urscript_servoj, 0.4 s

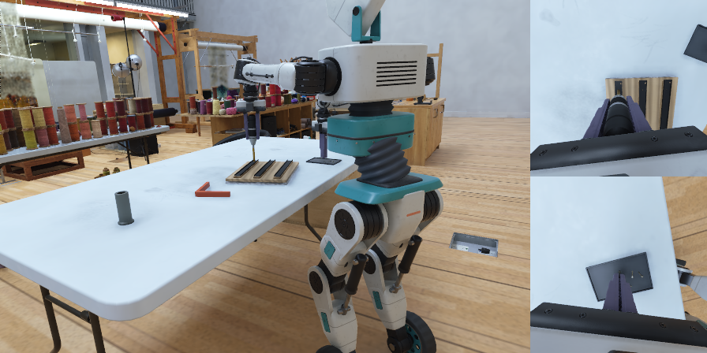R joints 78 31 -93 82 -99 80 138, 519 -161 31, 0 0 -100, -100 -7 0, 2. L joints 97 15 -106 48 -76 84 -4, 621 168 149, 1 0 -100, -58 -82 0, 37. Torso joints 339. Base. Camera -877 878 409, 86 -44 -26, -47 -88 -5
servoj([1.3641, 0.5340, -1.6190, 1.4228, -1.7253, 1.3877, 2.4077]) # right
rq_move(251) # right
servoj([1.6862, 0.2693, -1.8414, 0.8371, -1.3310, 1.4616, -0.0735]) # left
rq_move(181) # left
set_torso([0.339])
set_base([0.000, 0.000, 0.0000])

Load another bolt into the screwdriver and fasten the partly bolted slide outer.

servoj([1.3709, 0.6013, -1.5580, 1.4842, -1.6511, 1.3515, 2.1030]) # right
rq_move(255) # right
servoj([1.7728, 0.2952, -1.8174, 1.0104, -1.3088, 1.5178, 0.0707]) # left
rq_move(235) # left
set_base([0.000, 0.000, 0.0005])
